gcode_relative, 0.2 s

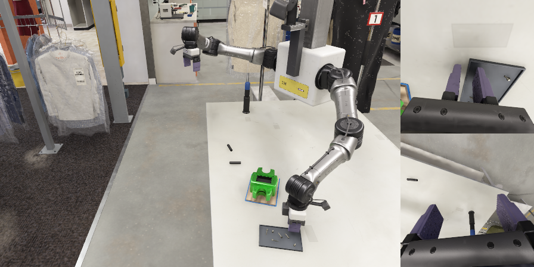R 518 -342 365, 0 0 -100, 0 -100 0, 94. L 610 563 24, 0 1 -100, 65 76 1, 24. Base. Camera 1278 1079 878, -42 -75 -50, -86 50 -3

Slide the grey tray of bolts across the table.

T2 G91 G1 X0.0 Y0.2 Z0.5 A0.0 B0.0 C0.0 S15.5
